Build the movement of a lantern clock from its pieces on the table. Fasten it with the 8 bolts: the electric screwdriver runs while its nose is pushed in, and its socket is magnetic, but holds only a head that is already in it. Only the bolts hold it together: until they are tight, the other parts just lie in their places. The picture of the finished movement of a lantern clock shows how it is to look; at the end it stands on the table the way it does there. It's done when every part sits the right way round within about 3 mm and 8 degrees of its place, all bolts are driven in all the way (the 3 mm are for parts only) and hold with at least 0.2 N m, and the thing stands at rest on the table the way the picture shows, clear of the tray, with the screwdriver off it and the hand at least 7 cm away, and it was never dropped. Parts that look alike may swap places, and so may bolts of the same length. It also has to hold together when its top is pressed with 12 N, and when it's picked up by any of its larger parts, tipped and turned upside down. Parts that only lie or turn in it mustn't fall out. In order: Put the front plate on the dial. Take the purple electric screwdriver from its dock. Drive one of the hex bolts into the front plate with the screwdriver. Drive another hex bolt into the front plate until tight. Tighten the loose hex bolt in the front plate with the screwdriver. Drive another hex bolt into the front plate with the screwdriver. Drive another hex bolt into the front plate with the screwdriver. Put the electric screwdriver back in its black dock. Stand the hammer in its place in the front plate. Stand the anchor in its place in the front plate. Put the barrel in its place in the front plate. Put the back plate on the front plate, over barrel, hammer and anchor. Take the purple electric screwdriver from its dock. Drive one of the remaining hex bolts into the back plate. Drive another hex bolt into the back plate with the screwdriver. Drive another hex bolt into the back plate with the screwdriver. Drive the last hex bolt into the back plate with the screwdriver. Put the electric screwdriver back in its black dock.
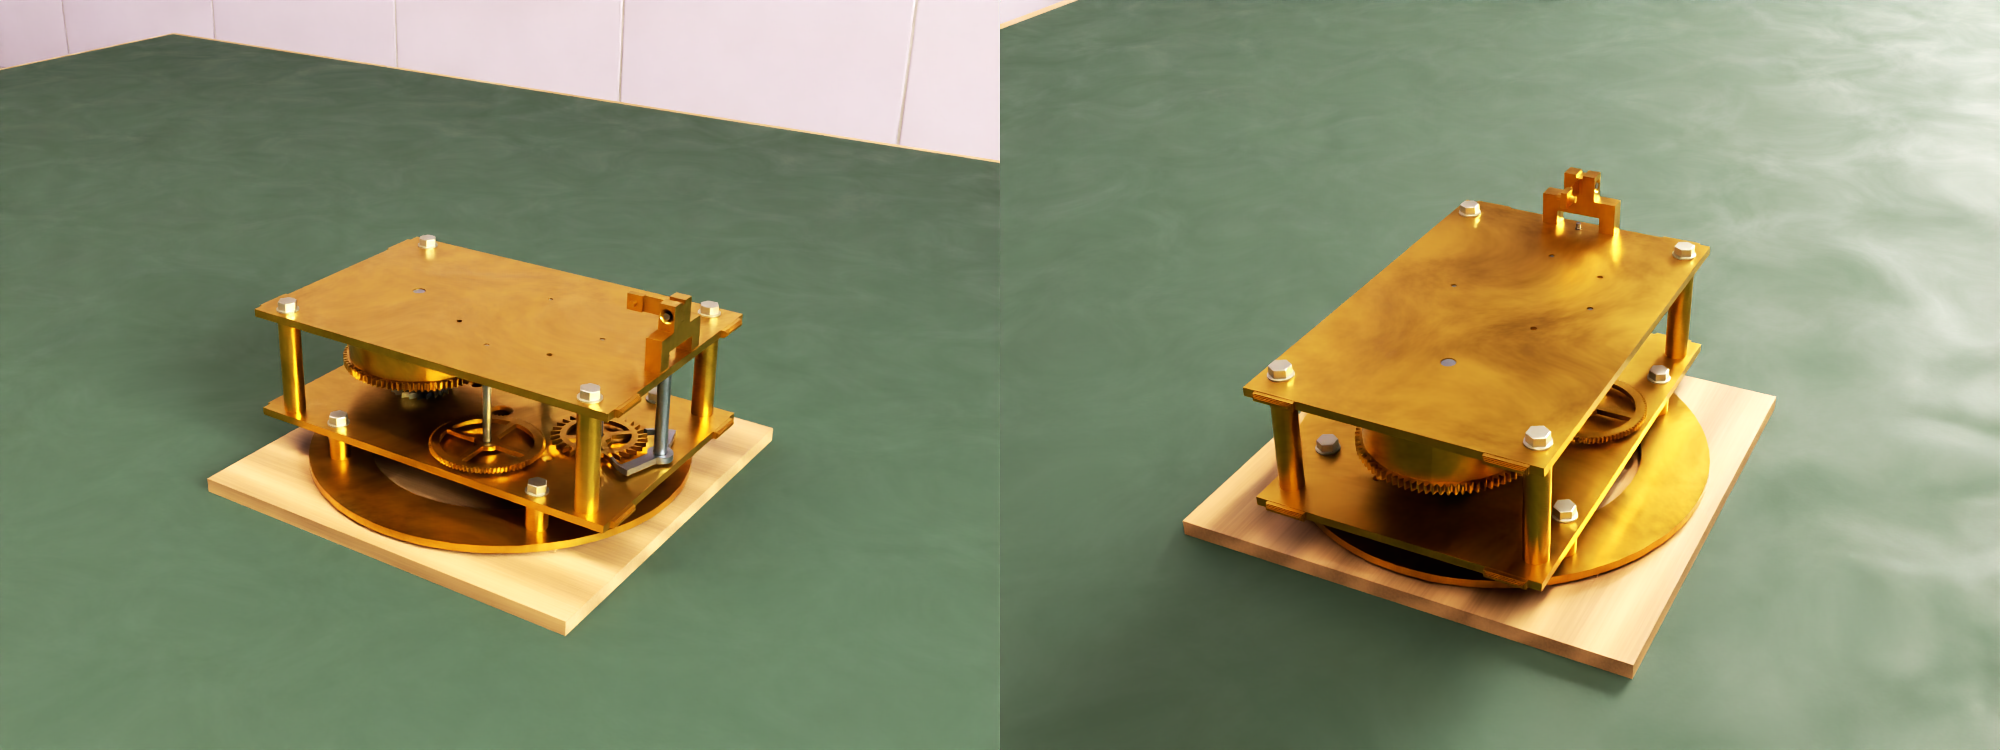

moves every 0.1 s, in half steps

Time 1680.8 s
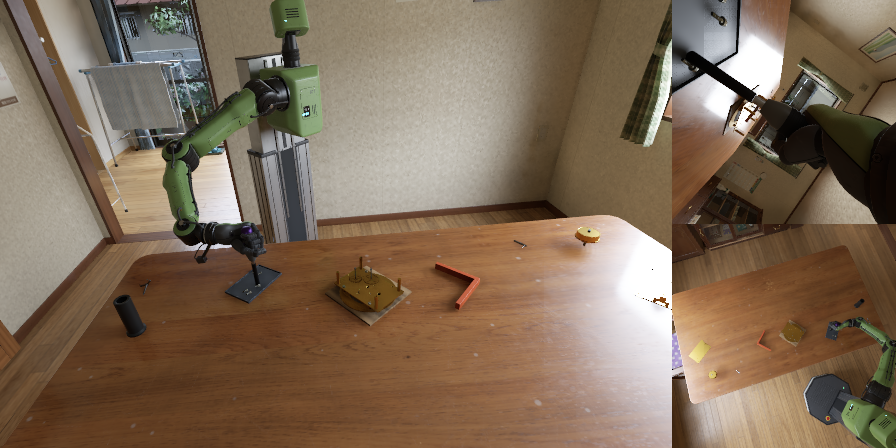C530 R443630442569504427573503569000t535565602i520537568m506536568r491533562e373589521

R505500495500504502500
R505498495500504502500
R502498493
R502498493502504500500
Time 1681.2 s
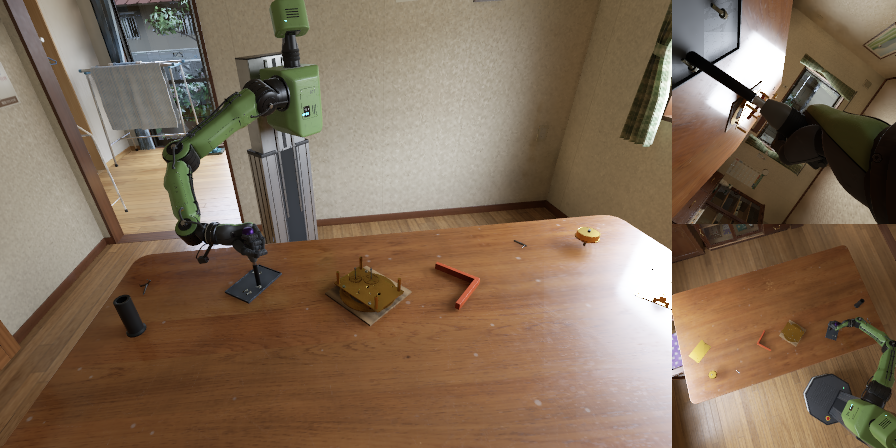C530 R444630441567504426574504567000t535565602i520537568m505536568r491533562e373589521

R502498493
R505498495500504502500
R503498497500502502500t499503499m500507490
hold
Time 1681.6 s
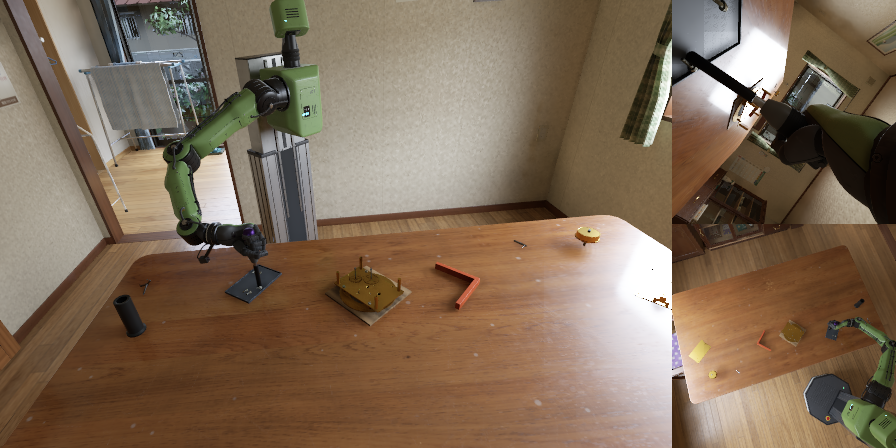C530 R444630440565504424576504565000t535565602i520537568m505536568r491533562e373590521

R500492502502498500500
R502484501500494500500t499504498
R506478499500494502500
R509476494
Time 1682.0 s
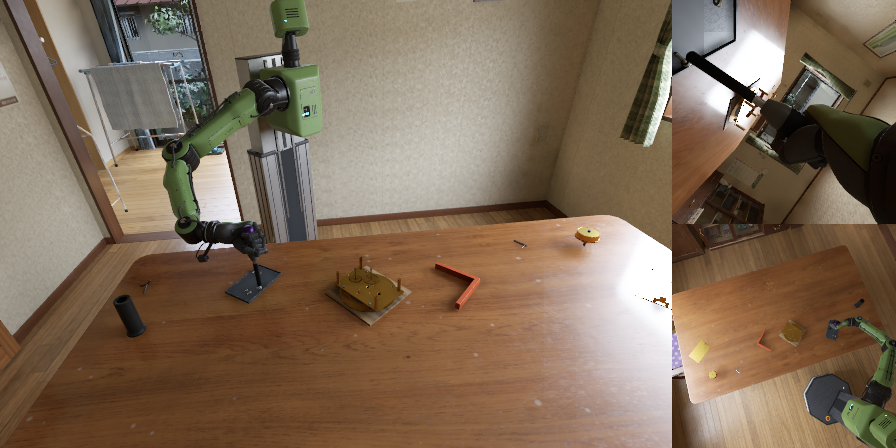C530 R445627440567504426574503567000t535565603i520538568m505536568r491533562e373588520

R508480492t499504497
R507484494m500507490
R505492497
hold
